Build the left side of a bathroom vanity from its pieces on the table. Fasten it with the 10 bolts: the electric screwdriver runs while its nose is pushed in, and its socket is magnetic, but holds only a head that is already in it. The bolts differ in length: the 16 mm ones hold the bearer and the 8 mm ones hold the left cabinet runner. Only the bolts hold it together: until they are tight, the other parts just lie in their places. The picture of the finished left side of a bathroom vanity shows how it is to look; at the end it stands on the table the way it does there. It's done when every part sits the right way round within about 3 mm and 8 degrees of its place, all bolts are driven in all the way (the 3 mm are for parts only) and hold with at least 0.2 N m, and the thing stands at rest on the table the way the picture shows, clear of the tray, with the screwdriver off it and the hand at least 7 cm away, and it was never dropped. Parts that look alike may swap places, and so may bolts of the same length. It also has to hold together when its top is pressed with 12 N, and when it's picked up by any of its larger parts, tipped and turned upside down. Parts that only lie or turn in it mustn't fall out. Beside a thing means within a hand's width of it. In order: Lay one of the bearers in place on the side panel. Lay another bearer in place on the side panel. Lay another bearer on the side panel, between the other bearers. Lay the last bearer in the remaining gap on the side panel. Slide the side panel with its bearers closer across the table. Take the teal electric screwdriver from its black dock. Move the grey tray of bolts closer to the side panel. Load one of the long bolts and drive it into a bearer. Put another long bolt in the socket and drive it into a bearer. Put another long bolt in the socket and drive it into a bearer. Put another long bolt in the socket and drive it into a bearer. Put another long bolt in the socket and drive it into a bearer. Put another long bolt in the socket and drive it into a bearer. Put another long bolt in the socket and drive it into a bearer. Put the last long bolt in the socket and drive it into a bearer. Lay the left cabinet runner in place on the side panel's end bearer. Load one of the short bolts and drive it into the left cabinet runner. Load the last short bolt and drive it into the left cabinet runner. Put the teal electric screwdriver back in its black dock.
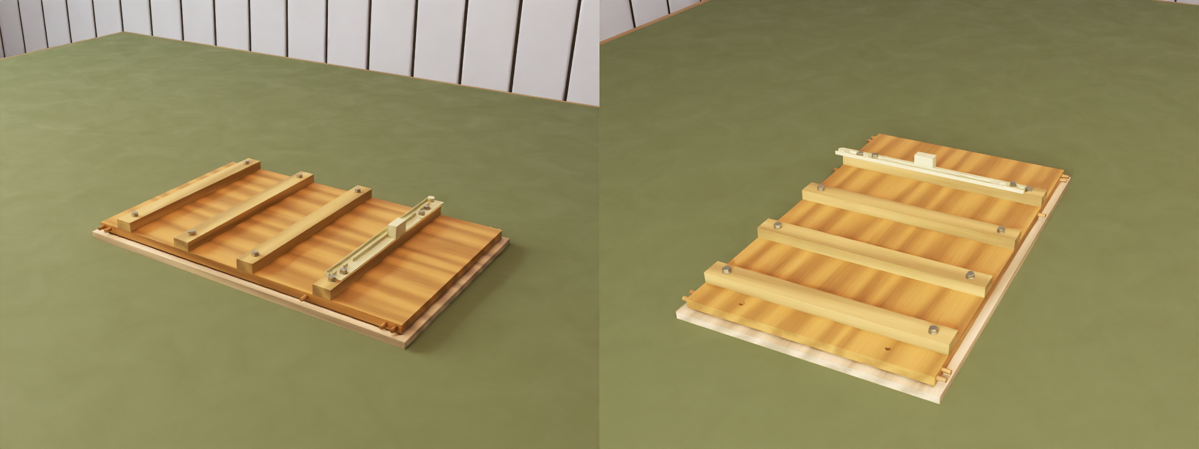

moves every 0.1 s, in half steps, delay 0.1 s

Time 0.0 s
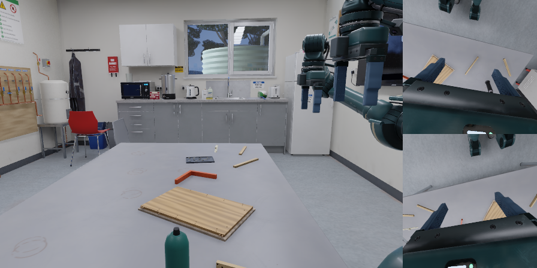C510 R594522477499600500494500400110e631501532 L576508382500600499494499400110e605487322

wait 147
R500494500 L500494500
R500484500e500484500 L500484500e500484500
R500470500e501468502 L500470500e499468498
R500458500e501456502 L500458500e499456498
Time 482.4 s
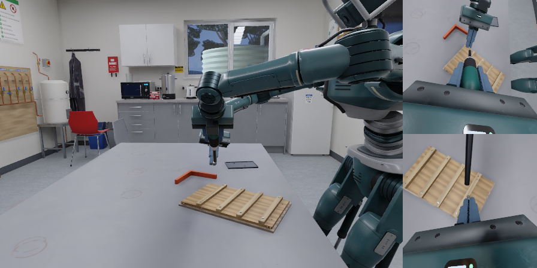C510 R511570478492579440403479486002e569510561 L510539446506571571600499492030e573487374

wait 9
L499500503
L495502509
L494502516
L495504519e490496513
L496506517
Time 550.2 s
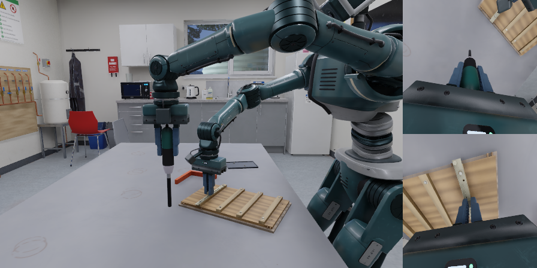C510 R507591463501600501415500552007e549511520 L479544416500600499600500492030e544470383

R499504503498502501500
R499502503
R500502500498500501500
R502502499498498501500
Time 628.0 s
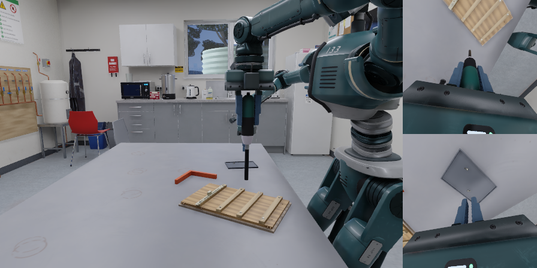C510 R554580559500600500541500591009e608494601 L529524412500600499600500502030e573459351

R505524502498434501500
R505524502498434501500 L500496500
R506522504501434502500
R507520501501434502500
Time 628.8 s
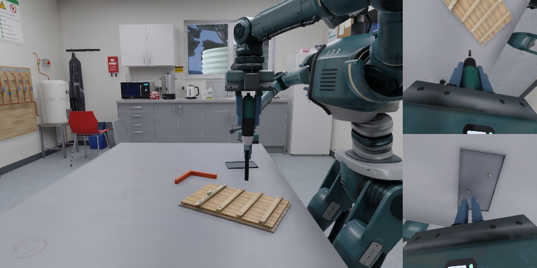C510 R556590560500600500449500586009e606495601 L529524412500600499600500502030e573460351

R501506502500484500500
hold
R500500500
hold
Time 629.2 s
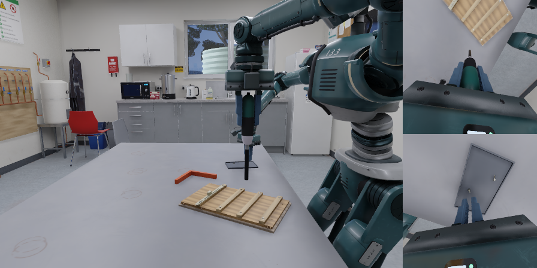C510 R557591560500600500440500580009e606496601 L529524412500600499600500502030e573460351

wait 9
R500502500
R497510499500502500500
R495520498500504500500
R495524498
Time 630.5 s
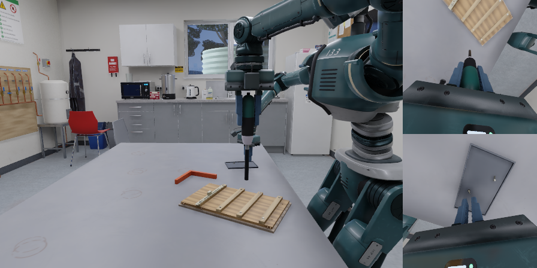C510 R556593560500600500441500581009e605496601 L529524412500600499600500502030e573460351

R497524499500502500500
R498520501500502500500
R499514498
R499508498
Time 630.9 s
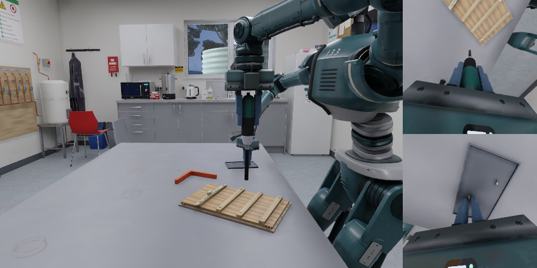C510 R556597560500600500442500582009e602498600 L529524412500600499600500502030e573460351

R500504500
hold
R500502500500500500491
hold
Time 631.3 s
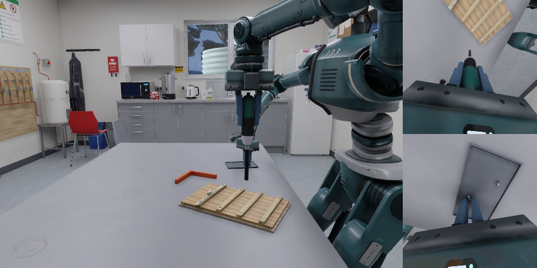C510 R556598559500600500442500582008e602498600 L529524412500600499600500502030e573460351

R501502502
hold
hold
hold
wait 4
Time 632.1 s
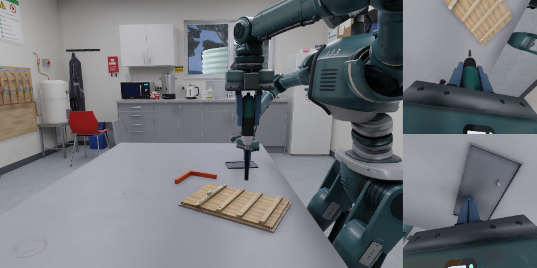C510 R556598559500600500442500582002e602498600 L529524412500600499600500502030e573460351

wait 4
R501496502 L500500509502500499500
R501488502 L495504524508500499500
R497472499 L492510547517502499500
R497454497500498500500 L488514573526504499500e473502518
R492448486496490502500 L484518592532504499500
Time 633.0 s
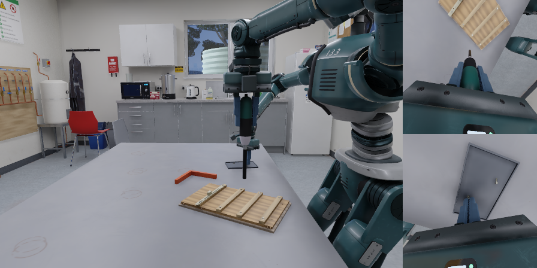C510 R556593560500600500442500581002e604496600 L528525420501600508600499501030e569461354

R481454471490480502500 L483520601537504499500
R466462452486468504500 L482520602539504498500
R454470435482458508500 L483516599539504498500e464522527
R446476427479452511500 L483516599537502499500
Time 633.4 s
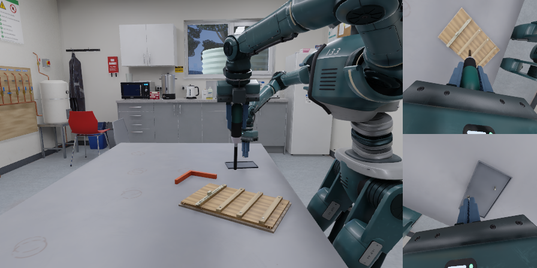C510 R550584552498600492428504569002e601495600 L524530441503594534600498497030e560465360

R443476425478450514500 L479518601538502501500
R440476424479448516500 L479518601538504501500
R443476425479448518500e450500481 L483514599538504501500
R446474427480450520500 L487514591533502501500e467544534
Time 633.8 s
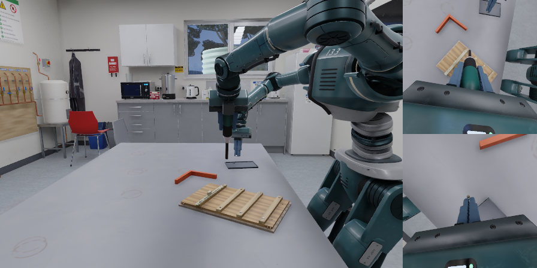C510 R538579535494597475407504536002e591496596 L520534463505582558600498494030e552474367

R448472427482452523500 L490518577526502499500
R447472425483454525500 L493516553517500499500
R450476426483456525500 L500514530509500500500
R460480439485464522500 L502506514
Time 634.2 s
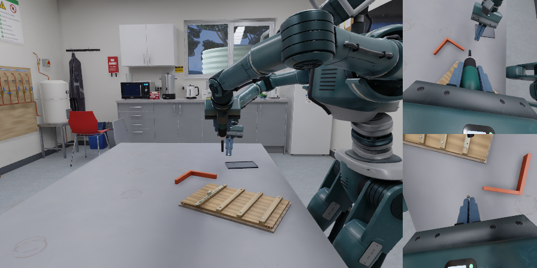C510 R526573519490591459401489501002e581497591 L518538478506571570600499493030e547481373

R473484457489474516500
R483490477493486510500
R492496492
hold
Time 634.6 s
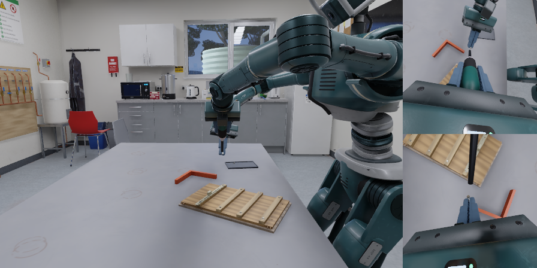C510 R521570511488587451403479486002e578499588 L519539479505571570600499493030e547481373

R500500500500500500500
hold
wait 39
L501502506
L501504513
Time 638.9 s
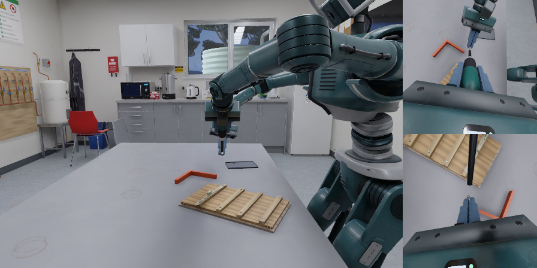C510 R521570511488587451403479486002e578499588 L519538479505571570600500493030e546481374

L502508519
L501510522
L501510517
L500506509
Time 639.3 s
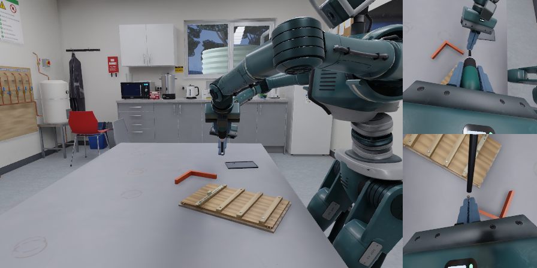C510 R521570511488587451403479486002e578499588 L519541483505571570600499493030e544482377

R501498502 L500504504
L500502504
L502502505
hold
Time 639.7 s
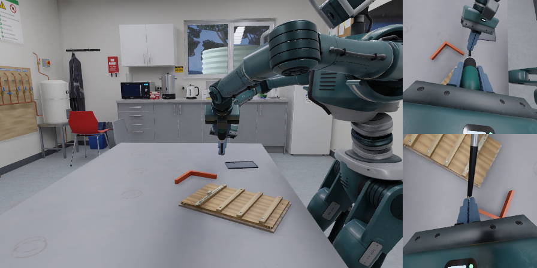C510 R521570512488587451403479486002e578499588 L519542484505571570600499493030e544482378

L503500503
L503502503
R501498497 L503502503
L503502501
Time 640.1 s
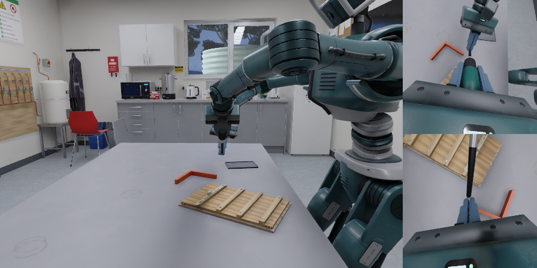C510 R521570512488587452403479486002e578499588 L519542485505571570600499493030e544482378

R501496497498510490500 L503502501
R501496497497522477500 L503502501
R503496497497528473500 L501502502
R503494497495526474500 L500502504
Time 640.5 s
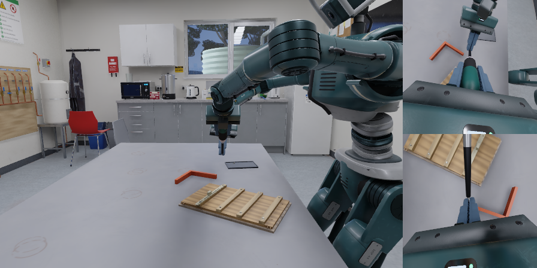C510 R521570512493587452401490496002e577499587 L519542484505571571600500493030e544482378

R503496497486518484500 L501506508
R500496496479508496500 L502510510
R499496494477502502500 L502510510
R499494492479500503500 L502510510
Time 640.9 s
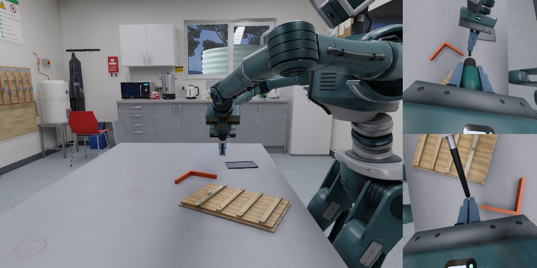C510 R522570512496583445400500507001e579501589 L519543486505571570600500493030e543482379

L501510508
R498492495494498501500 L503508507
L502504504
R499492492 L502500499500500500500
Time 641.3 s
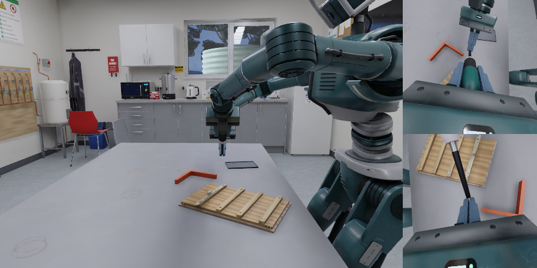C510 R522571512496580440400500507002e580503589 L519544486505571571600500493030e543483380

L503496497
L504496498
hold
L503502501
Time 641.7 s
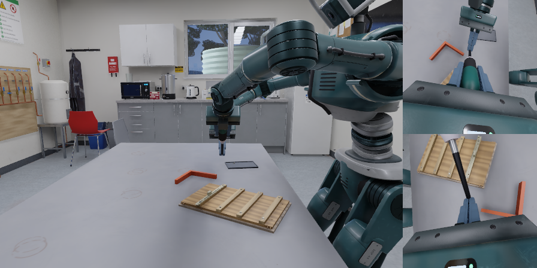C510 R522570512496579439400500507001e580503589 L519543485505571570600500494030e544482379

hold
hold
hold
hold
hold
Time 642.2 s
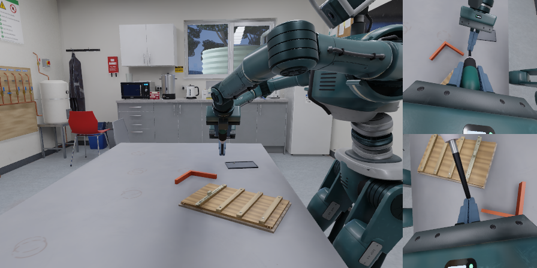C510 R522570511496579439400500506000e580503589 L519543485505571570600500494030e544482379

hold
hold
hold
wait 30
R499498498498502501515
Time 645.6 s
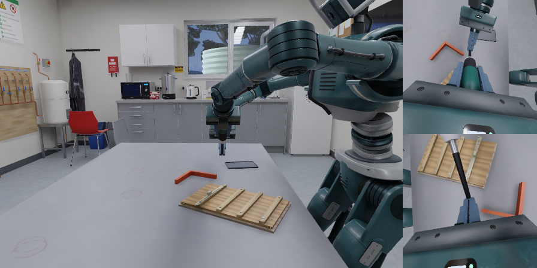C510 R522570511496579439400500506002e580503589 L519543485505571570600500494030e544482379

R499498498498502501511
hold
hold
hold
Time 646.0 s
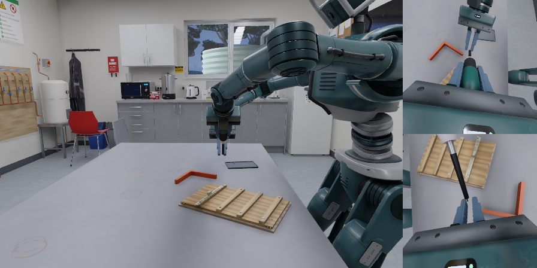C510 R521570512495579439400499507013e580503589 L520543485506571570600499493030e544482379

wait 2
L498494496
L497486488
L496478480498500501500e508478488
R501500506 L498476475494500501500
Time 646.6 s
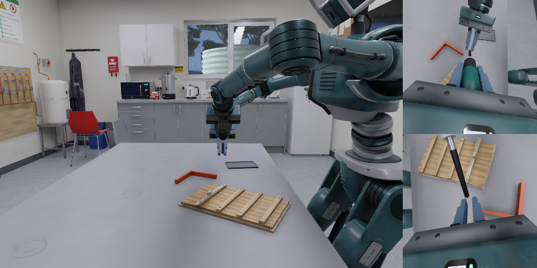C510 R522570511495579438400500507013e580503589 L519541483505571570600499493030e545480377

R502502525500498500500 L498484481481500502500
R504502544501496502503 L500494491469500503500
R506506559506488508500 L498502501460500502500
R508510564514476516500 L496508502453500503500
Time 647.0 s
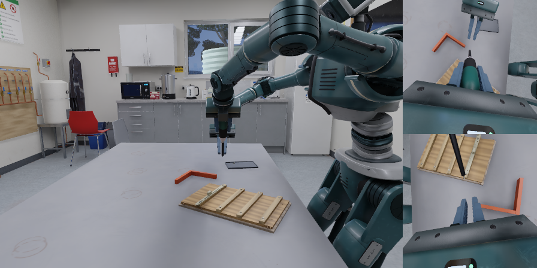C510 R522570520496580440400497503013e584502591 L519539480504585553600499493030e544469384

R513514564519462524500 L498510501451500504500
R517516564524448531503 L501510502451500504500
R519518564527442532495 L502508504454500505500
R518518562529440531500e516484511 L499508503456500504500
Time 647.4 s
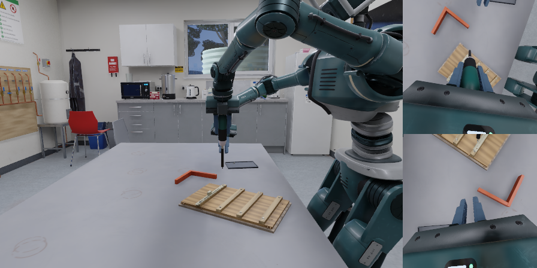C510 R526574534497588453408479466011e589500594 L519542481502598519600499493030e542460404

R518516562529438527500 L498516501466500502500
R520514561528436523500 L500526500479500503500
R521514563527434521500 L502528499490500502500
R522514560527434517500 L502522499
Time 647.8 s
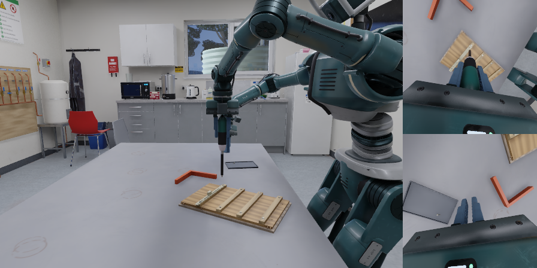C510 R530577548498596471440475424011e593498596 L519547481500600500600500493030e542460415

R523516562528434514500 L501512502
R521518563526434510500
R519520564525436507500
R517524558524438505500
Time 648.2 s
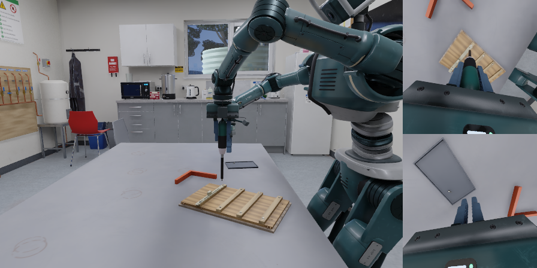C510 R534581561499599490486490401011e596497598 L519549481500600500600500493030e541461416

R513534545519452503500e500498500
R510542528513470501500
R506538513506484499500
R501530502
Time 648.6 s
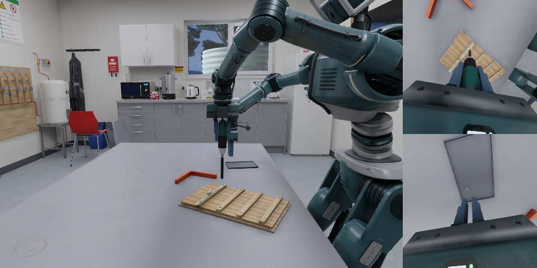C510 R536589568500600500513500401011e595498597 L519549481500600500600500493030e541461416

R498516501
hold
hold
hold
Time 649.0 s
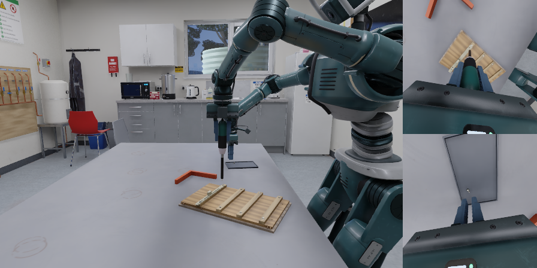C510 R536591568500600500513500401011e595499597 L519549481500600500600500493030e541461416

hold
hold
hold
hold
hold
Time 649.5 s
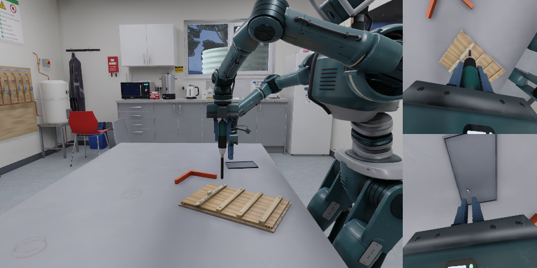C510 R536591568500600500513500401011e595499597 L519549481500600500600500493030e541461416

hold
hold
hold
hold
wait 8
